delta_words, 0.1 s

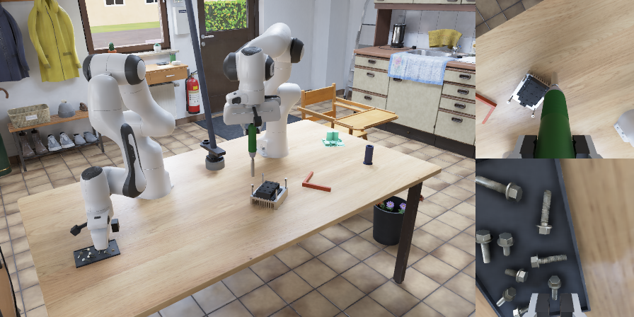R -503 821 1115, 0 100 -1, -22 1 98, 9. L 37 467 1267, -1 100 0, -99 -1 -16, 30. Camera 845, -1 41 91, 100 3 0

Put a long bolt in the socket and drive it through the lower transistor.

R down 4 open 1 L up 1 close 30
